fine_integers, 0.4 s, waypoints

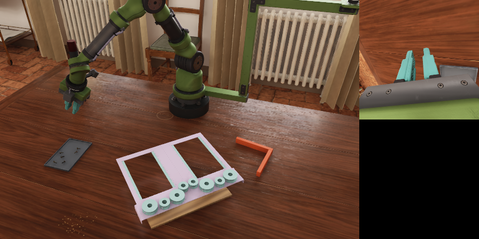R 282 -361 855, -10 -44 -89, -4 90 -43, 20. Camera 1028 359 1478, -76 -30 -58, -35 93 -1
28174,-36143,85454,264,-29562,6780,2005

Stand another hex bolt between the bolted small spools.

38790,-30187,82593,-5175,-31311,3106,2005
